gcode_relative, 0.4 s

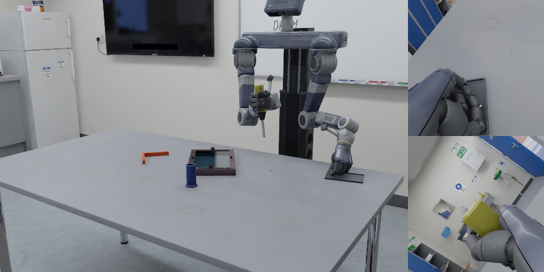R 545 164 341, 63 76 15, 76 -65 7, 0, tips 36 64 102, 20 35 71, 6 34 71, -9 29 68, -21 28 66. L 341 366 -2, 16 -30 -94, -86 -51 2, 0, tips 18 -39 105, 19 -52 107, 6 -43 70, -10 -41 62, -21 -39 57. Base. Camera 1998 937 602, -78 -58 -24, -59 81 -2

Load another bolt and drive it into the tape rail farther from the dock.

T1 M100 (index) 0.7 1.0 1.0
T1 M100 (ring) 0.7 0.1 -0.9
T2 G91 G1 X0.3 Y-0.3 Z18.7
T2 M100 (middle) 0.1 -0.1 -2.6
T2 M100 (ring) 0.1 -0.4 -2.9
T2 M100 (little) 0.6 -1.1 -2.4
